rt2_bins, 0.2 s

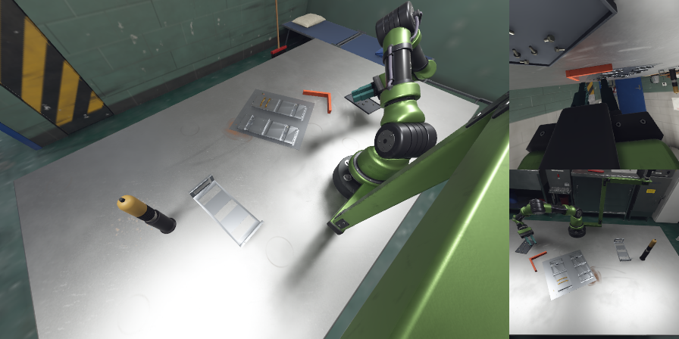R 237 -320 65, 63 55 -55, -66 75 -1, 26. Camera 31 455 531, 39 -35 -85, -66 -75 0

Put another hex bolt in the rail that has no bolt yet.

0 120 115 124 135 118 73 185
